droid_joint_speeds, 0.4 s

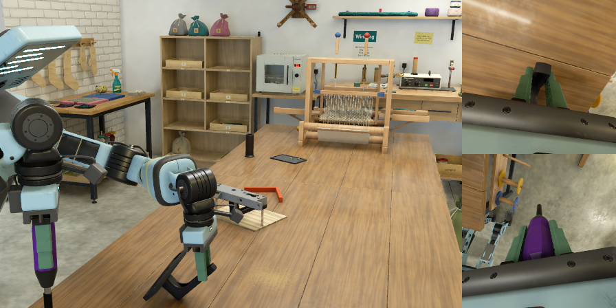R joints 124 52 -67 90 -88 116 9, 532 -350 280, 0 0 -100, 50 -87 0, 34. L joints 107 -1 -66 43 -120 92 40, 670 40 78, 9 0 -100, 1 -100 0, 21. Torso joints 358. Base. Camera 994 -1020 637, -23 94 -24, 97 24 1

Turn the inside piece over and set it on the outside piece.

[0.00, 0.00, 0.00, 0.00, 0.00, 0.00, 0.00, 1.00, 0.08, 0.11, 0.08, 0.33, 0.16, 0.37, 0.16, 1.00, 0.000, 0.000, 0.000, 0.000]
